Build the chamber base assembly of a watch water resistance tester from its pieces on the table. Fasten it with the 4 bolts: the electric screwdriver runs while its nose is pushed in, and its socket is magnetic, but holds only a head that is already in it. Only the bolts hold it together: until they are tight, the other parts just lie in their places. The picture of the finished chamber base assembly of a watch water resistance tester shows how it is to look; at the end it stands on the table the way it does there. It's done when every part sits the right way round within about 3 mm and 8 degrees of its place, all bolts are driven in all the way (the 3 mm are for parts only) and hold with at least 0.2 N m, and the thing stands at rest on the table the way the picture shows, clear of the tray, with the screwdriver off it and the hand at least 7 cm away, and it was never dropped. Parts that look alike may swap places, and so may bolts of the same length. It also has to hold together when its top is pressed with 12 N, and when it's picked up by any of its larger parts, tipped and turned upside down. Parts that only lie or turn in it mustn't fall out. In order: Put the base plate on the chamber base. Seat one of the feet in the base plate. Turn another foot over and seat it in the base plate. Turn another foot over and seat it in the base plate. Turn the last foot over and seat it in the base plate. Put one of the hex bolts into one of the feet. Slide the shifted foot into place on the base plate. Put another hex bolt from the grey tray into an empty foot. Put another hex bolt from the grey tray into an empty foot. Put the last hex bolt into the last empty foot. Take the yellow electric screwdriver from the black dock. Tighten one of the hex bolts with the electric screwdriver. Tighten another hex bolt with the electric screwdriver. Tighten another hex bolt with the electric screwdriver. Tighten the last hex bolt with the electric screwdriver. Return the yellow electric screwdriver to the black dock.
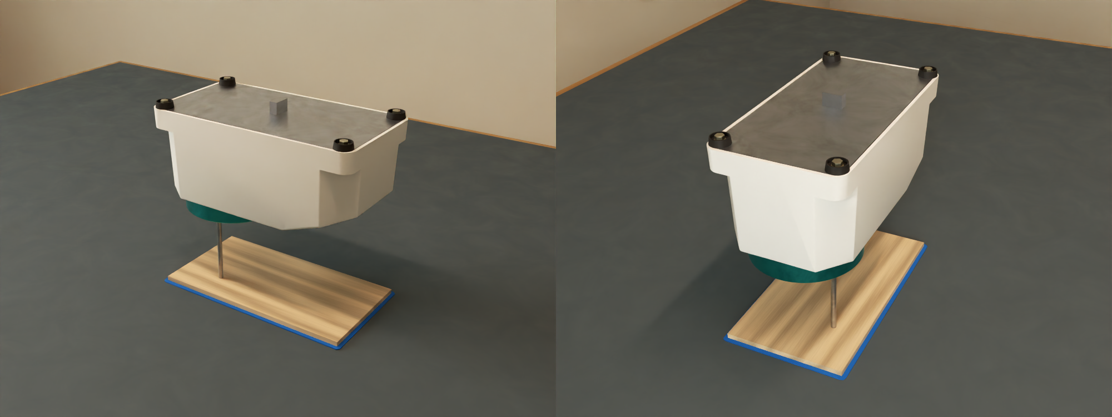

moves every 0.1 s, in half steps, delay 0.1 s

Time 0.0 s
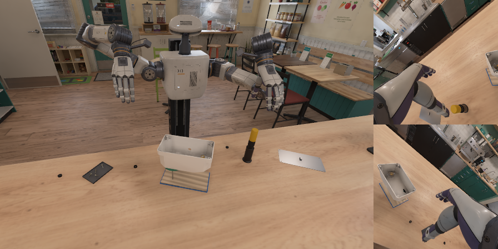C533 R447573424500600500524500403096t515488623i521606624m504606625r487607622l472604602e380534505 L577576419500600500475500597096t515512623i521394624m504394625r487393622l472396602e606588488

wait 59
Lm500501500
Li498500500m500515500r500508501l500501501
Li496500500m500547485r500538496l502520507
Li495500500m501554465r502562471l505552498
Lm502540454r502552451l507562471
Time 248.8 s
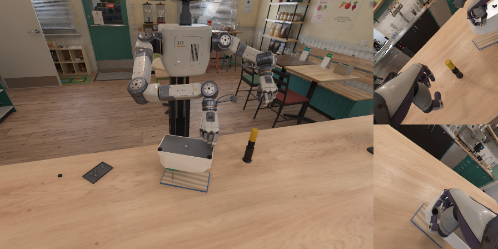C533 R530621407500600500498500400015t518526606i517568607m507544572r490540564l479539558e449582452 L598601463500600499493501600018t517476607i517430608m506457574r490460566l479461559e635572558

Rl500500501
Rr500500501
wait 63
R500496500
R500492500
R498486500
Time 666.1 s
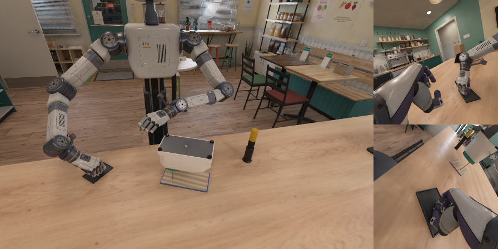C533 R396670405499600499599501514000t518539604i519555606m506544568r490540560l479540555e348590467 L452620425437571470531559575012t518472607i517434608m506456574r490460566l479461560e557604505

Rt500503499i500498500m500500497l500500498
Rt500502500i500499501m500500497r500501498l500501498
Rt500501500i500500501m500501498
Rt500502500r500502499l500501499
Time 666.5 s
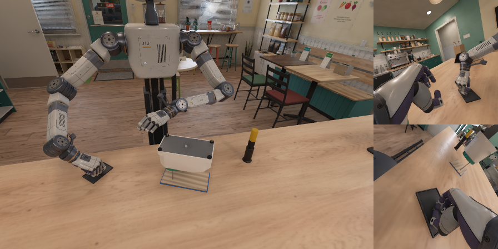C533 R396670405500600499599501514000t518539605i519555606m506544565r490541558l479540553e348590467 L452620425437571470531559575012t518472607i517434608m506456574r490460566l479461560e557604505

Rt500504498i500498499
Ri500497500r499501499l500501499
Rt500505498m500500499r499501499
hold
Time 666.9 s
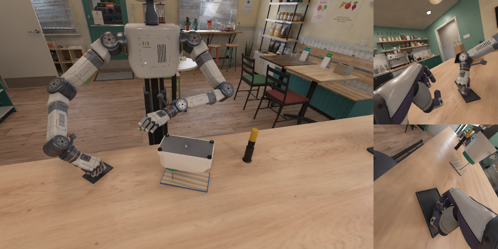C533 R396670405500600499599501514000t518540605i519555606m506545564r490542557l478541552e348590467 L452620425437571470531559575012t518472607i517434608m506456574r490460566l479461560e557604506

Rr500501499
R500504498i500496499
Ri501496499
hold
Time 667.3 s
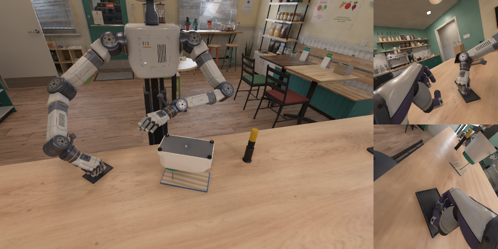C533 R396669404500600499599501514000t518540605i519554607m506545563r490543556l478541551e348590467 L452620425437571470531559575012t518472607i517434608m506456574r490460566l479461560e557604505

Re522548525
Rt500505497
Ri500495498
R496502503t501503499i500497499 L496504499
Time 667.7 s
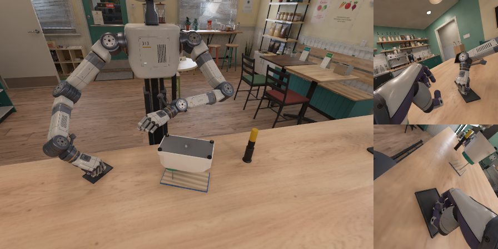C533 R397669404500600499599500514000t518541605i519554607m506545563r490543556l478541551e351595470 L452620425437571470531559575012t518472607i517434608m506456574r490460566l479461560e557604505

R498498500 L491512493
R498492500 L484518490
R502484500502502500500 L480522489
R508474501506506499500 L476526490
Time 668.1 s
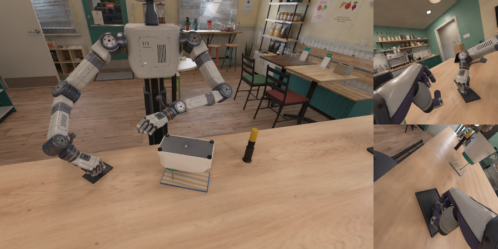C533 R396668405499600500599501514000t518540605i519554607m506545563r490543556l478541551e350595471 L449623423436571470531559575012t518472607i517434608m506456574r490460566l479461560e553606505

R517466503512512500500 L474532488
R528464508522520501500 L474530488
R540464512530528499500m500500501 L476526488
R551464514536536498500r500500501 L480522489
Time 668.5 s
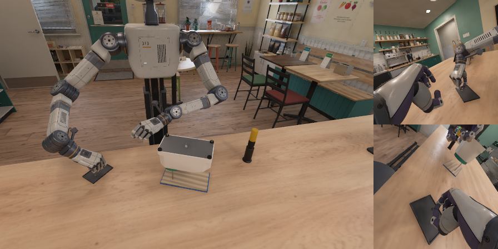C533 R402660407501599514600499500000t518540605i519554607m506545563r490543556l478541551e350594469 L443630421436571470531559575012t518472607i517434608m506456574r490460566l479461560e547609503

R557464517542542499500 L485516492
R560464519546546499500l500500501 L489512496
R562464519548546498500i500498499 L491508497
R561464517548546498500
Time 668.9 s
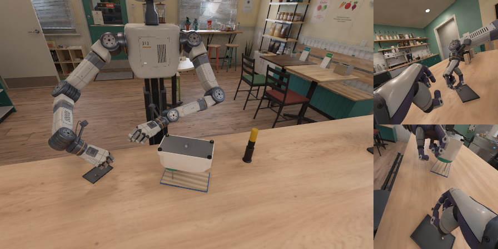C533 R413653411509591540596503472000t518540605i519554607m506545564r490543557l478541552e352594468 L441632419436571470531559575012t518472607i517434608m506456574r490460566l479461560e544610503

R560464519548546498500
R558466519546546499500
R558466521544544499500
R551470518540540500500
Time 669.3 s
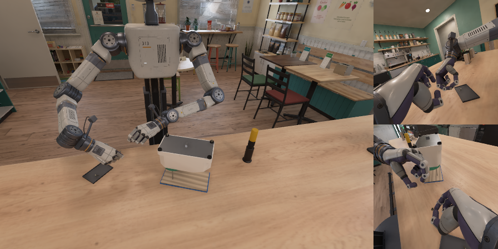C533 R426645416527574562582516445000t518541605i519554607m506545564r490543557l478542552e354596468 L441632419437571470531559575012t518472607i517434608m506456574r490460566l479461560e543611503

R541478516534532499500e495500505
R530484511526524498500
R519488507518518499500i500497499
R511494504510510500500
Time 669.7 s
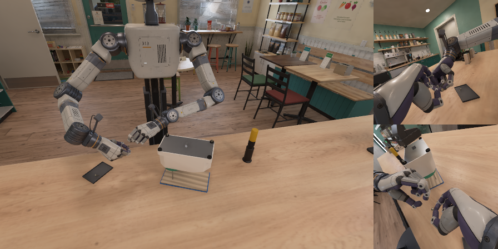C533 R436640419543557570568530433000t518541605i519554607m506545564r490543557l478542552e353596469 L441632419437571470531559575012t518472607i517434608m506456574r490460566l479461560e543611503

hold
hold
R500500500i501497498
hold
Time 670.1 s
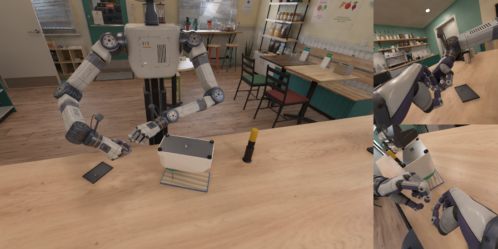C533 R436639419544556570567532433000t518540605i519554608m506545564r490543557l478542552e353596469 L441632419437571470531559575012t518472607i517434608m506456574r490460566l479461560e543611503

hold
R500500500
hold
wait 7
L498502498500502500500
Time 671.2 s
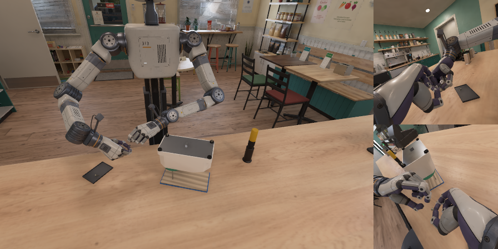C533 R436639419544556570567531433000t518540605i519554607m506545564r490543557l478542552e353596469 L441632419437571470531559575012t518472607i517434608m506456574r490460566l479461560e543611503

L498504498498504498500
L493508497495504497500
L491512493495506495500
L487514494495506493500
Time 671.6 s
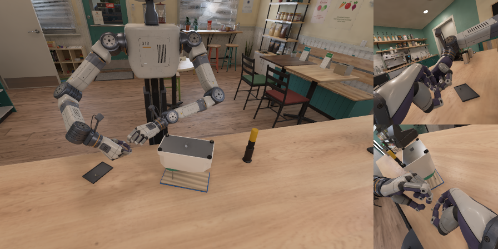C533 R436639419544556570567531433000t518540605i519554607m506545564r490543557l478542552e353596469 L440634419437571470533560573012t518472607i517434608m506456574r490460566l479461560e543610502

L487514492495506495500
L489514494495504497500
L491510495
L493508497
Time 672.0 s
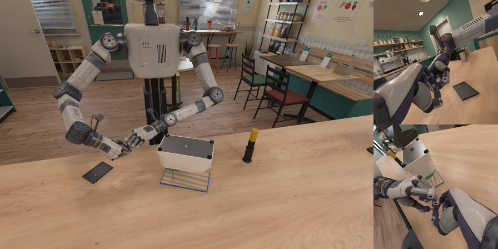C533 R436639419544556570567531433000t518540605i519554607m506545564r490543557l478542552e353596469 L437637417438573470538561569012t518472607i517434608m506456574r490460566l479461560e541609498

L495506497
L498504498
hold
hold
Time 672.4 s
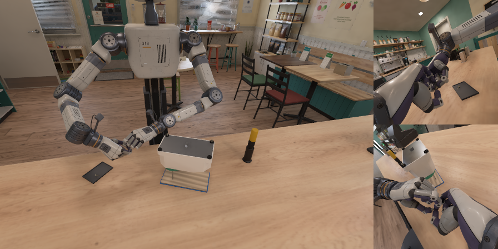C533 R436639419544556570567531433000t518540605i519554607m506545564r490543557l478542552e353596469 L436638417438573470538561569012t518472607i517434608m506456574r490460566l479461560e540609498

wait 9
Lt500497500i501504500
Lt500495500i501506500
hold
Lt500497500i501506500
Li501506500
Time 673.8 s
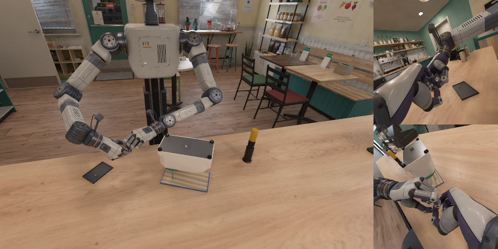C533 R436639419544556570567531433000t518540605i519554607m506545564r490543557l478542552e353596469 L436638417438573470538561569005t518468607i518439608m506456574r490460566l479461560e540609498

Lt500503499i500501499
Lt500500499i500502498m500500499r500500499l500500499
Lt500498498i500503497m500500497r500500497l500500497
hold
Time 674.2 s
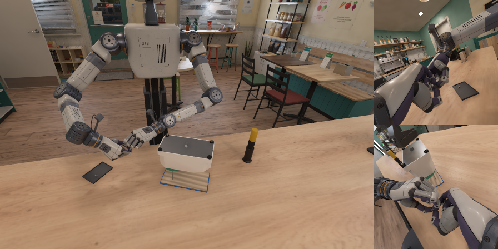C533 R436639420544556570567531433000t518540605i519554607m506545564r490543557l478542552e353596469 L436638417438573470538561569005t518469606i518441608m506456574r490460566l479461560e540609498

Lt500497499i500504498m500500497r500500497l501500497
Lm500500497r500500497l501500498
Lt500498500i500503500m500500497l500500498
Lt500498500m500500497r500500497l500500498
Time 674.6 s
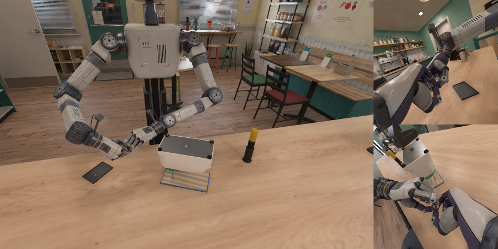C533 R436639419544556570567531433000t518540605i519554607m506545564r490543557l478542552e353596469 L436638417438573470538561569000t518466605i519445606m507456569r490460561l479461556e540609498

Lt500498500i500502500m500500497l500500498
Lt500497499i500503499m500500497r500499498l500499498
Lm500499498
Ll500499499
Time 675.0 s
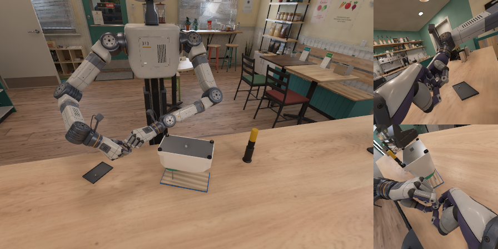C533 R436639419544556570567531433000t518540605i519554607m506545564r490543557l478542552e353596469 L436638417438573470538561569000t517465605i519446606m507456565r490459559l479460553e540609498

Lr500499499l500499499
hold
Lr500499499
hold
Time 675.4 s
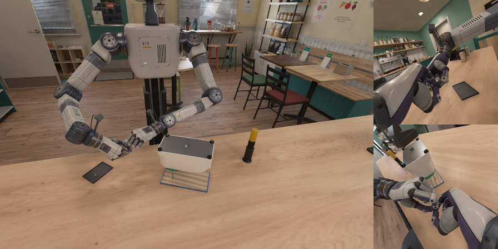C533 R436639419544556570567531433000t518541605i519554607m506545564r490543557l478542552e353596469 L436638417438573470538561569000t517465605i519446606m507455565r490458557l478459552e540609498

Rt501503499 Li500503500
hold
Rt501502499i500498499 Lt501497499
Rt500501500i500499500
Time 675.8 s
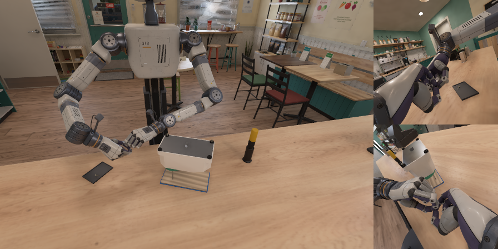C533 R436640419544556570567531433000t518540605i519554608m506545564r490543557l478542552e353596469 L436638417438573470538561569000t518465605i519447607m507455565r490458557l478459552e540609498

Rt500498500i500501500
Rt500496500i500504499 Lt500496499i501503499
Rt500493500i499507499m500500501r500500501l500500501
Rt500492502i499507500m500499505r500500502 Li501504498
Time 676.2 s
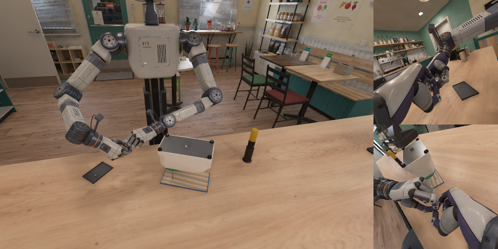C533 R436639419544556570567531433000t518536605i519558607m506545564r490543558l478541552e353596469 L436638417438573470538561569000t518464606i519447608m507455565r490458557l478459552e540609498

Rt500495501i499504501m500499507r500497504l501497503
Rm500499507r500499504l500499503
Rm500500505
Rm500500502r500500502l500500502
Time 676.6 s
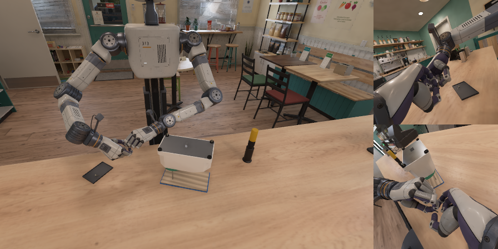C533 R436639419544556570567531433006t518532606i518562608m506543573r490542562l478540556e353596469 L436638417438573470538561569000t517464606i520447608m507455565r490458557l478459552e540610498

Rm500500502r500500502
Rr500500502l501500502
Rr500500502
Rl500500502
Rr500499501
Rr500499501
Rl501499501
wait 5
Lt501497499
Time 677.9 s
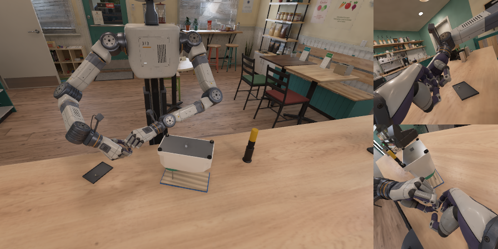C533 R436639419544556570567531433006t518532606i518562608m506543574r490540566l479539560e353596469 L436638417438573470538561569000t517464606i520447608m507455565r490458557l478459552e540609498

hold
hold
hold
hold
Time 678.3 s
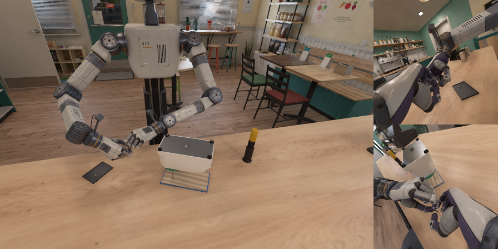C533 R436639419544556570567531433006t518532606i518562608m506543574r490540566l479539560e353596469 L436638417438573470538561569000t518464606i520448607m507455565r490458557l478459552e540609498

hold
Lt501496499
Li500504498
hold
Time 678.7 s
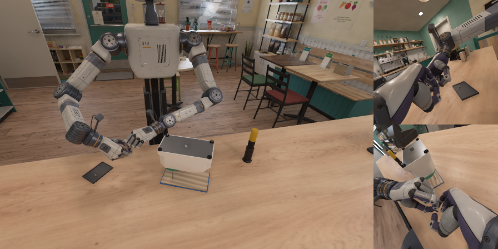C533 R436639419544556570567531433006t518532606i518562608m506543574r490540566l479539560e353596469 L436638417438573470538561569000t518464606i520448607m507455565r490458557l478459552e540609498

hold
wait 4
R497498496 L502498500
R497494492 L504494501
R494490489 L507490505
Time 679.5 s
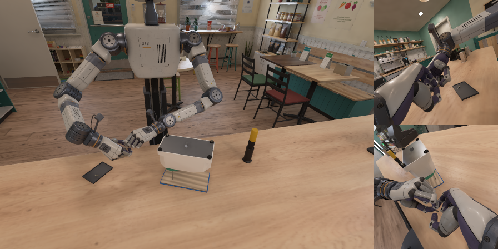C533 R436639419544556570567531433006t518532606i518562608m506543574r490540566l479539560e353596469 L436637417438573470538561569000t518464607i519448608m507455565r490458557l478459552e540609498

R496484486498502500500 L511488506
R499474482494504503500 L515482508
R507460479491508506500 L518474513502500498500
R516448475485512508500 L523464521503498495500
